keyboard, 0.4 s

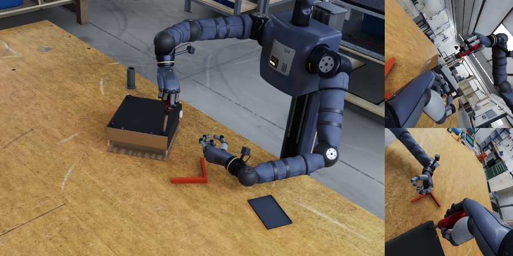R -28 898 1522, -15 98 12, 38 17 -91, 22, tips 16 28 123, 23 66 125, 6 65 125, -10 43 56, -22 41 51. L 138 1020 1511, -12 -17 98, 99 0 12, 3, tips 18 -34 106, 18 -60 108, 6 -43 74, -10 -40 66, -21 -39 60. Base. Camera 1152, 4 55 84, 100 -6 0

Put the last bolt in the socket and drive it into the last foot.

R> x15
